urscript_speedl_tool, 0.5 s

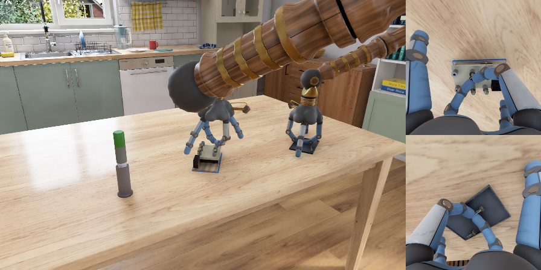R 433 521 1175, 0 100 0, 91 0 -41, 0, tips 0 -9 162, 136 0 166, 0 9 162, -133 0 168. L 49 457 1027, 0 100 0, 57 0 -82, 2, tips 0 11 162, 127 0 172, 0 -11 163, -127 0 172. Base. Camera 524, 0 38 93, 100 0 0

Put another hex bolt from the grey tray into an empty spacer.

speedl(in_tool([0.001, -0.001, -0.016, 0.00, 0.00, 0.00]), a=5) # right
rq_move(255) # right
set_thumb([0.000, 0.003, -0.002]) # right
set_index([-0.020, 0.000, 0.013]) # right
set_middle([0.000, -0.002, 0.001]) # right
set_ring([0.011, 0.000, 0.007]) # right
speedl(in_tool([0.000, 0.000, 0.011, 0.00, 0.00, 0.00]), a=5) # left
rq_move(255) # left
set_thumb([0.000, 0.000, 0.000]) # left
set_index([0.000, 0.000, 0.000]) # left
set_middle([0.000, 0.000, 0.000]) # left
set_ring([0.000, 0.000, 0.000]) # left
set_base([0.000, 0.000, 0.000])
